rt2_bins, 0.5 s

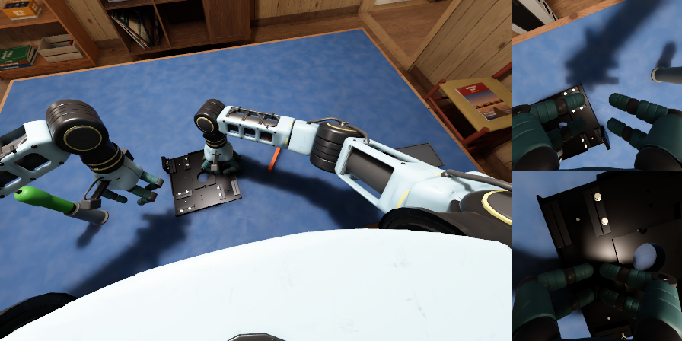R 427 29 766, -20 4 -98, 20 98 0, 6, tips 19 -11 109, 19 11 109, -19 11 109, -19 -11 109. L 329 233 902, -20 7 -98, 33 94 0, 26, tips 19 21 109, 19 -21 109, -19 -21 109, -19 21 109. Base. Camera 114 -12 1369, 43 -10 -90, -22 -97 0

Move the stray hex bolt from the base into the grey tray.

0 128 128 127 128 128 128 255 128 132 128 128 124 128 128 124 128 128 132 128 128 128 128 128 128 128 195 128 128 128 128 128 128 128 128 128 128 128 128 128 128 128
